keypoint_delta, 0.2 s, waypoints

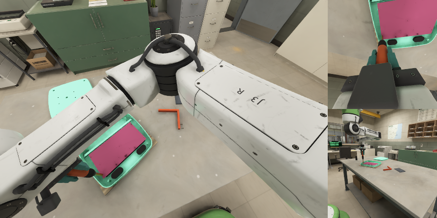R -279 419 34, 1 100 -1, 64 0 77, 30. Base. Head -20 56. Camera 1371, 0 83 56, 100 0 0

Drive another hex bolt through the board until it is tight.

R501502501516500521479501476 B500500500 E503500
